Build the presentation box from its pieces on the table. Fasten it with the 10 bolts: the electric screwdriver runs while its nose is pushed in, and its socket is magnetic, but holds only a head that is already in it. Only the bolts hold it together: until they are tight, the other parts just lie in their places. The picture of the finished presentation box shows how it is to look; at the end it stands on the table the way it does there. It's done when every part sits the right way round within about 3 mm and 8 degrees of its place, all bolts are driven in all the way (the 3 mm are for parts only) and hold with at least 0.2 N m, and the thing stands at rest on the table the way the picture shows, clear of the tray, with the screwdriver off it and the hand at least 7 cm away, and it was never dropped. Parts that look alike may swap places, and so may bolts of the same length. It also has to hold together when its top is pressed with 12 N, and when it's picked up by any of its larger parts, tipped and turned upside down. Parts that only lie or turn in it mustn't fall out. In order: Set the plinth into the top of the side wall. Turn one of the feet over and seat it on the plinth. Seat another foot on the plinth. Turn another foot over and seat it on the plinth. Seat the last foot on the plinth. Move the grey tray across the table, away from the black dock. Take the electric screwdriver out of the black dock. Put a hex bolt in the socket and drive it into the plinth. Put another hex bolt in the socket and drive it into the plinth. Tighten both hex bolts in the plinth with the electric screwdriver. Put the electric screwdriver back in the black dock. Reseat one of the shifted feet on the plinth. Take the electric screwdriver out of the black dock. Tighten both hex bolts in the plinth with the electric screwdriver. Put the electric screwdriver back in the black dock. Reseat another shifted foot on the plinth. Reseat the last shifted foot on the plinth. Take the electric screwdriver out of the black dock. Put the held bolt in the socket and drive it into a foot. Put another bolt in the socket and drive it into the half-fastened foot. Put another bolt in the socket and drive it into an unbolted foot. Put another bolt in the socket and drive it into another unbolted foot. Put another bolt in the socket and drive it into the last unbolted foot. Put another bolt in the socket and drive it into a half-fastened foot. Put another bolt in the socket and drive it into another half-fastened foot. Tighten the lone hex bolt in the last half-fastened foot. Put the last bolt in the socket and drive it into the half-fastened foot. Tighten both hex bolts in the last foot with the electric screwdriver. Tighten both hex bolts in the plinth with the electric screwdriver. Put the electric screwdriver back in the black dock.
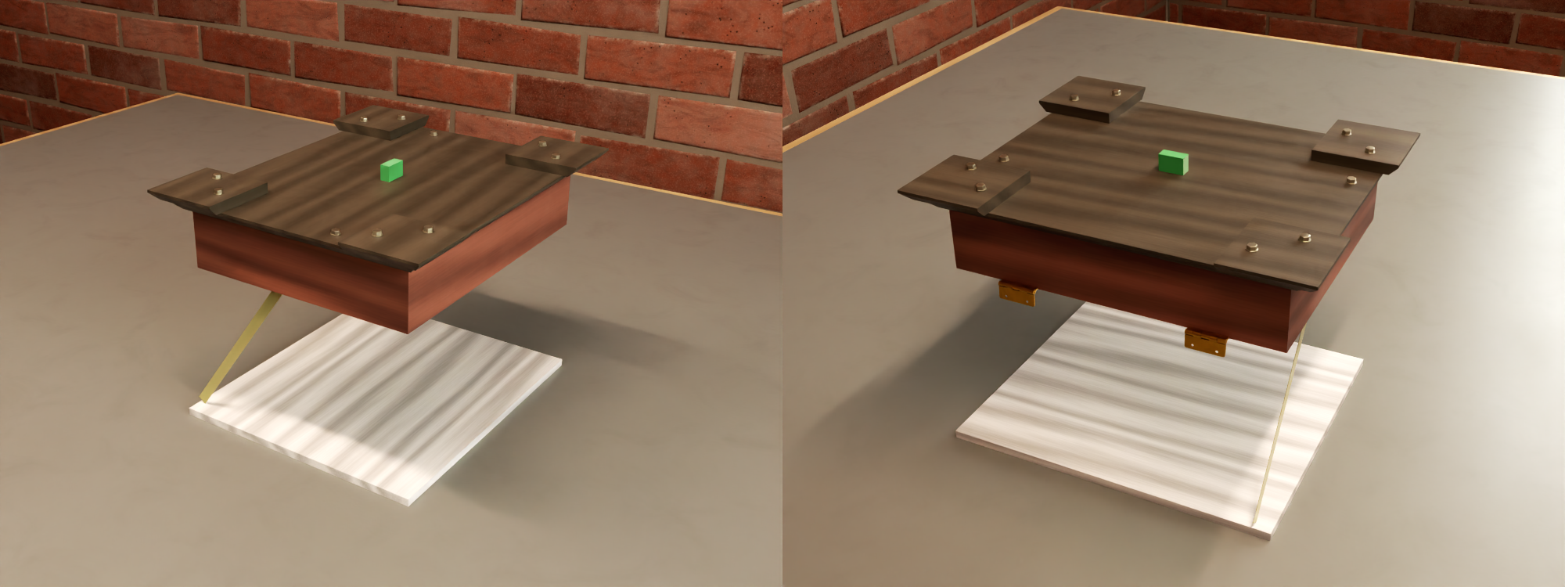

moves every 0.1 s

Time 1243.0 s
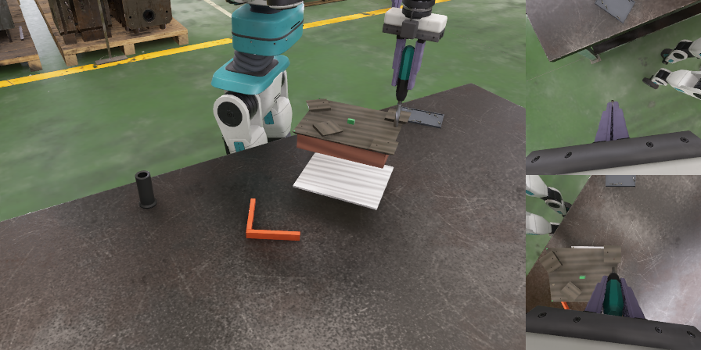C537 R587628510500600500585500447028e512571519 L626640698500600501404500472002e584594755

R501507498
hold
hold
R501505499
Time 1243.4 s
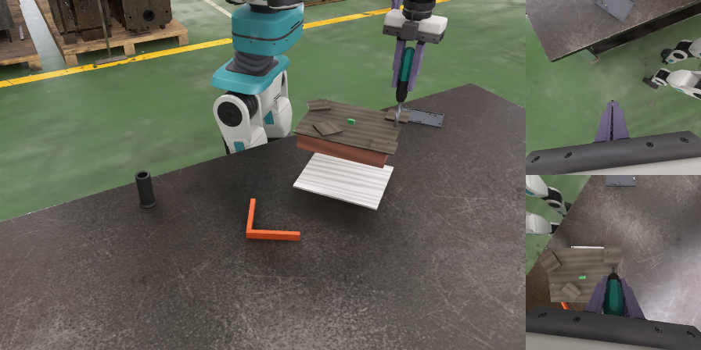C537 R587628510500600500585500447028e513571519 L626640698500600501404500472002e584594755

hold
R501504499
R501502499
R501499498
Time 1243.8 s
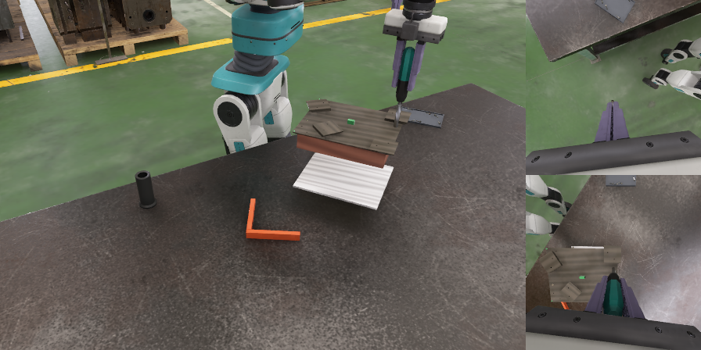C537 R587628510500600500585500447028e513571519 L626640698500600501404500472002e584594755

R501498499
R501498499
R500498499
R500498499
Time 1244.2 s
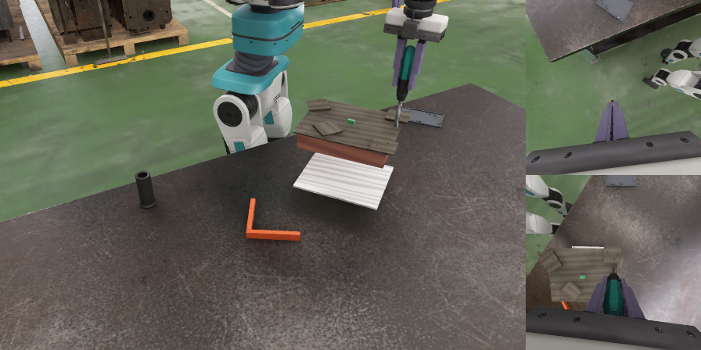C537 R587627510500600501585500447028e513571519 L626640698500600501404500472002e584594755

hold
hold
hold
hold
